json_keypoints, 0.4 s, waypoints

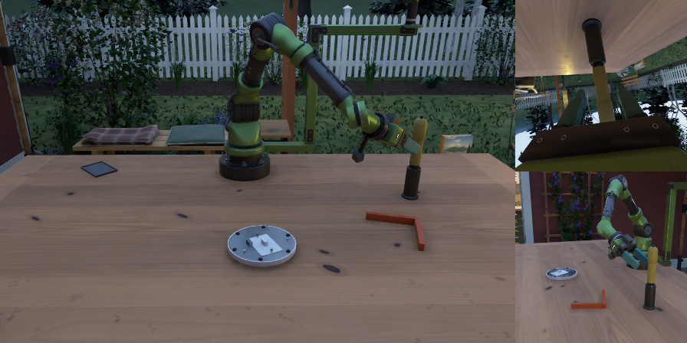R 224 443 167, -43 75 -51, -87 -50 0, 56. Camera 1311 31 539, -92 1 -38, 1 100 0
{"arm": {"points": [275.8, 353.5, 227.3, 256.8, 462.1, 166.5, 191.1, 424.3, 166.8]}}

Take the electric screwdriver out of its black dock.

{"arm": {"points": [272.3, 359.4, 220.6, 253.5, 468.1, 159.9, 187.7, 430.3, 160.2]}}
